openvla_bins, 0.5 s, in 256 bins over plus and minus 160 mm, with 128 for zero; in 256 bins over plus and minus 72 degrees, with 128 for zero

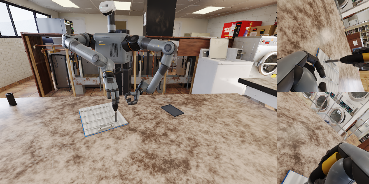R -135 51 735, 1 93 37, 33 34 -88, 27, tips 17 27 123, 26 71 125, 6 70 124, -14 42 56. L -93 51 896, -90 11 -43, -31 -84 45, 1, tips 17 -34 108, 25 -59 109, 6 -44 75, -13 -40 66. Base. Camera 1245, 2 -92 -38

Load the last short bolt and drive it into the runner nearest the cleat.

128 132 130 128 128 128 30 128 128 128 128 128 128 128 128 128 128 128 128 128 128 128 128 128 128 2 128 128 128 128 128 128 128 128 128 128 128 128 128 128 128
